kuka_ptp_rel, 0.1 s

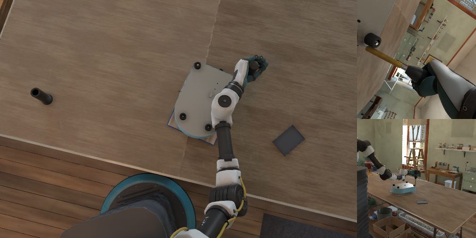R joints 8 33 67 -56 -39 14, 478 -640 229, 0 -98 -20, 100 0 0, 0, tips 16 43 122, 21 49 125, 5 45 122, -13 47 121, -27 60 109. Torso joints 444. Base. Camera 191 -241 1259, 18 -6 -98, -28 -96 0

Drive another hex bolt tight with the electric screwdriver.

PTP_REL {A1 0.06, A2 -0.08, A3 0.01, A4 -0.03, A5 -0.04, A6 -0.08}
